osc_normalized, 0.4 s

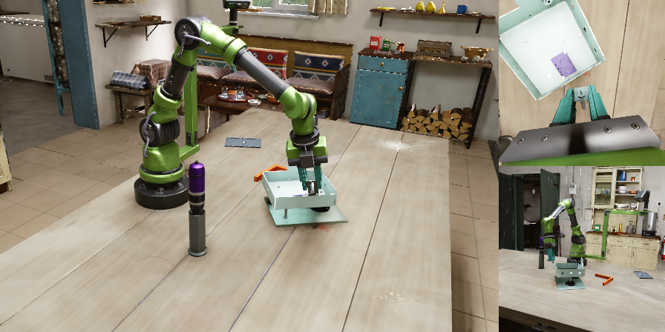R 452 15 907, 15 24 -96, 94 25 22, 26. Camera 668 -895 1361, -36 84 -41, 91 41 4

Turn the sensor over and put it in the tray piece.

[-0.130, 0.512, -0.018, -0.445, 0.021, 0.307, 0.55]
